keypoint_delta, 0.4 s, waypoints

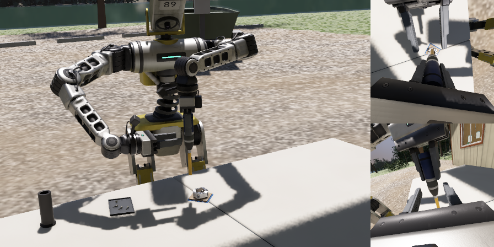R -46 454 1416, 95 0 30, 30 0 -95, 54. L -2 430 1431, 0 100 0, 5 0 100, 33. Base. Camera 1435, -1 27 96, 100 3 0

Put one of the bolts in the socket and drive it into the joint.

R474499490501500501501500501 L500499500498500468502500533 B500500500
